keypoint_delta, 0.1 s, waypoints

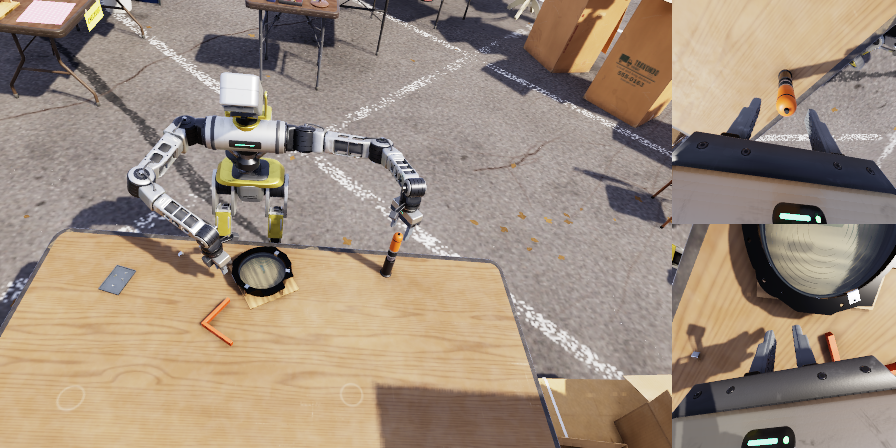R -258 1309 952, 13 98 13, 76 -1 -65, 24. L 368 1122 1038, 0 100 0, -54 0 84, 62. Base. Camera 1396, 9 73 68, 99 -12 0

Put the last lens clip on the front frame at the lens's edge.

R417514522528491526525492511 L500502501501499500500499499 B500500500
